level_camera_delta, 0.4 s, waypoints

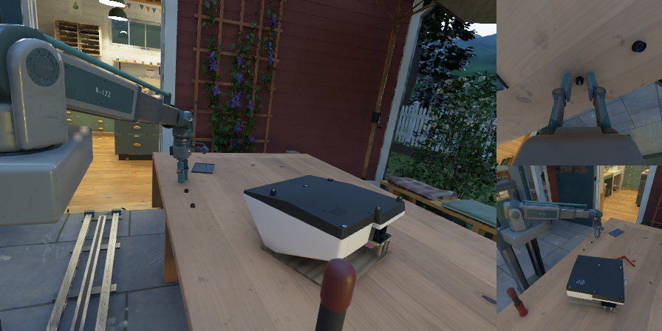R -225 381 1113, 6 100 -2, -17 0 -99, 26. Base. Camera 1163, 3 26 96, 100 -10 0

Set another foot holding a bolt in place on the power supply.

R496501502494500464500
